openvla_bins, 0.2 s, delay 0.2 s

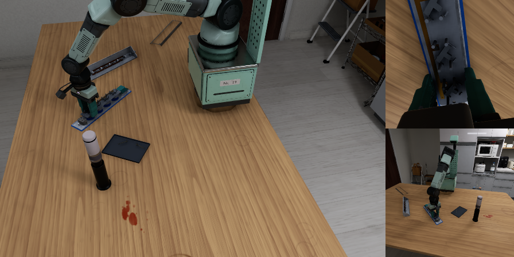R -408 -70 1250, -1 72 70, 86 37 -36, 39. Camera 859, 2 -72 -70

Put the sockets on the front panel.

128 128 128 128 128 128 77
